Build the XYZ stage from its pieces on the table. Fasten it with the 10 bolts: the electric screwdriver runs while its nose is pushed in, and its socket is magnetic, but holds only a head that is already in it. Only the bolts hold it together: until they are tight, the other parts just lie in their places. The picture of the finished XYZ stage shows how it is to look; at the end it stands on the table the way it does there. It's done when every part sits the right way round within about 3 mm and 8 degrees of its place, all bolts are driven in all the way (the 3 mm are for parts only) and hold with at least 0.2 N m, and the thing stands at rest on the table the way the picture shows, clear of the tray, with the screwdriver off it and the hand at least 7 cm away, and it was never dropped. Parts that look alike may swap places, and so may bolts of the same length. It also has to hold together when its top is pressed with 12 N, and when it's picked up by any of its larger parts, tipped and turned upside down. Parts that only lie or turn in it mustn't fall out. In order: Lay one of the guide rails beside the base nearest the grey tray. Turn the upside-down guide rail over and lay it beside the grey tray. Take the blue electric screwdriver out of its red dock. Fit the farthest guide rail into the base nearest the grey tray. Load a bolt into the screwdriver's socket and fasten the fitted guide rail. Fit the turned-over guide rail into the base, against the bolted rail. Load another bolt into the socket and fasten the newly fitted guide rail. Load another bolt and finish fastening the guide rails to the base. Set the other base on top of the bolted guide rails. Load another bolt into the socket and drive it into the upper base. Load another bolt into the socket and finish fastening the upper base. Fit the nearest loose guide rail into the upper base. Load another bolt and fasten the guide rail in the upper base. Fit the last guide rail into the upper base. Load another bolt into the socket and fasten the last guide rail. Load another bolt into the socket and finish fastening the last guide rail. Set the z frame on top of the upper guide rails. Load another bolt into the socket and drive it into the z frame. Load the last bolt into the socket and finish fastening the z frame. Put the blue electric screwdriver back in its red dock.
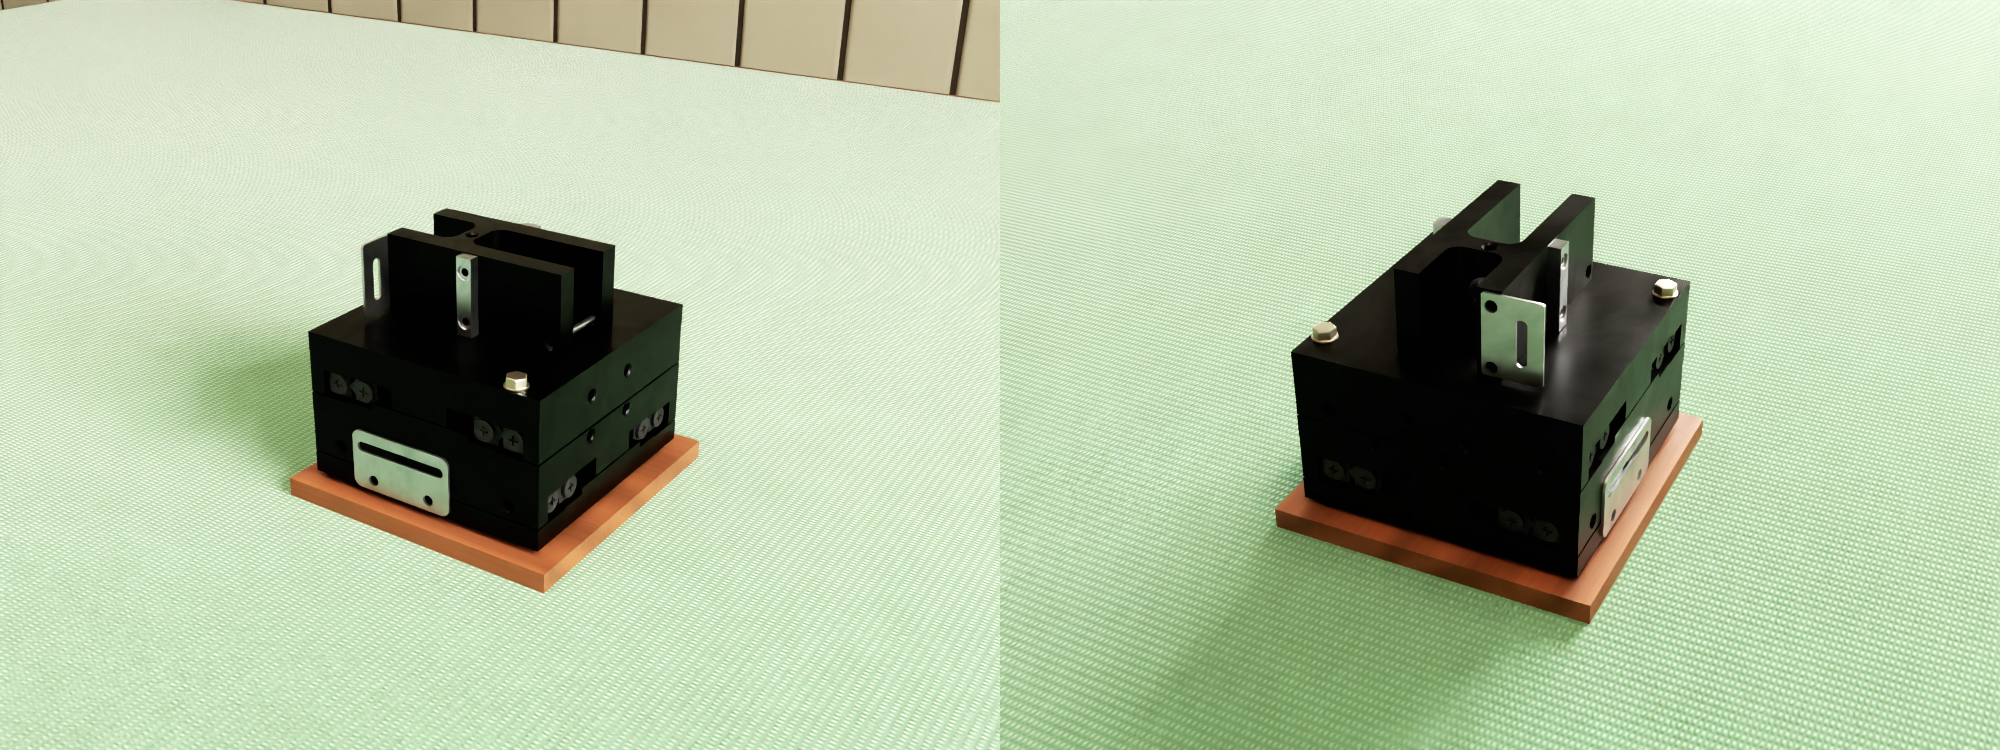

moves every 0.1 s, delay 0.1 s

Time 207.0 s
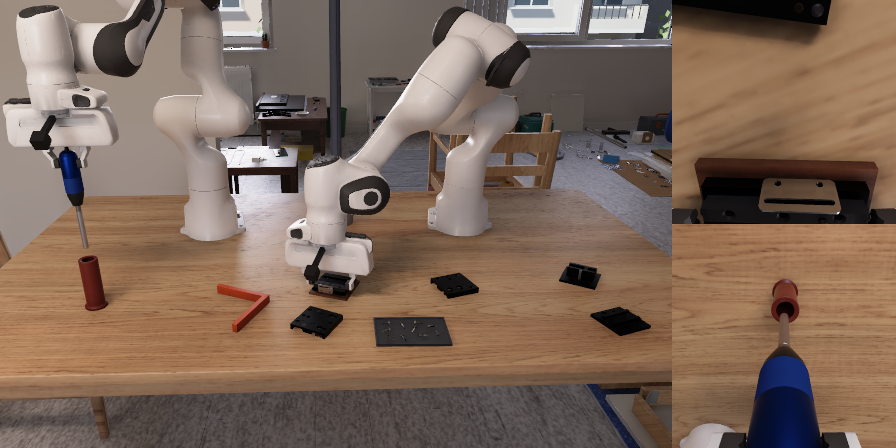C523 R368580515500600500400500496035e405495625 L497655527505600498407505535080e577528561

L500498499498500497500
hold
L500500500500500499500
hold
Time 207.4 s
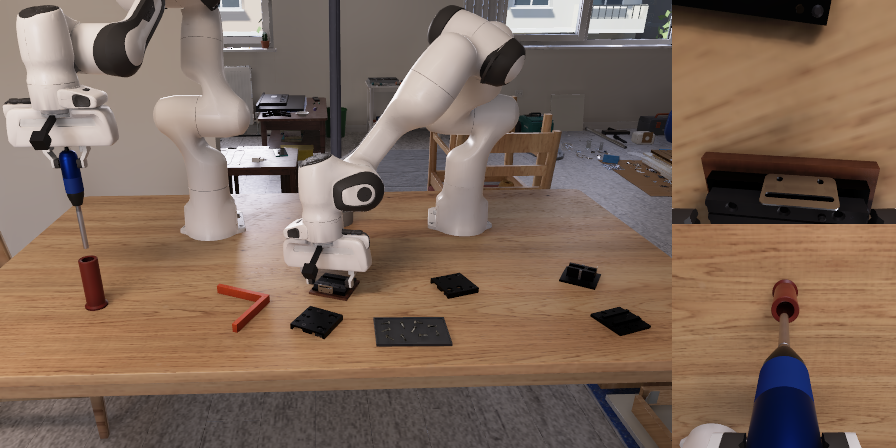C523 R368580515500600500400500496035e405495625 L497654527509599496407510535080e575527562

hold
hold
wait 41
R505498500500498500500 L500499500
R513496502500495500500 L499496501
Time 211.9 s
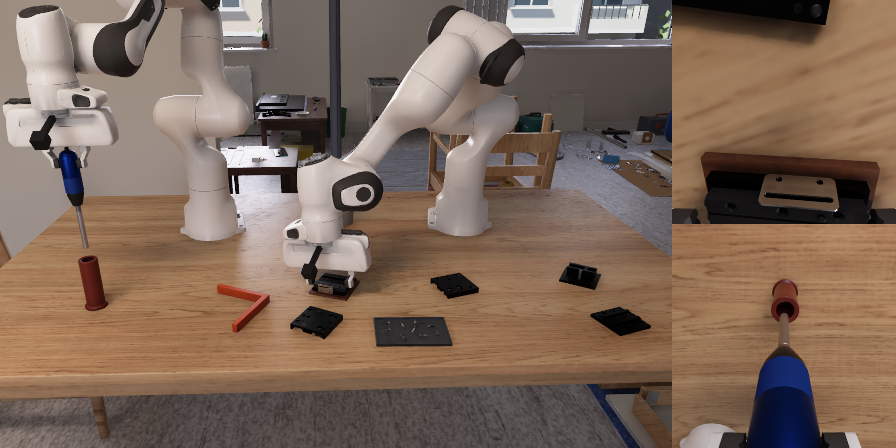C523 R368580515500600500400500496035e405495625 L497654527510599496407511536080e575527562

R526494504500491500500 L498493501
R539492507500487500500 L496490502
R549492508500483500500e498504523 L499489499499497501500
R552493507500481500500 L504488493498494502500
